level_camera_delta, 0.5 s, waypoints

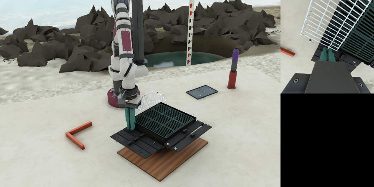R -56 674 988, 0 100 0, 93 0 -37, 5. Camera 773, -1 47 88, 100 3 0

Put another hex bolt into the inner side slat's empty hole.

R499506501500485500495
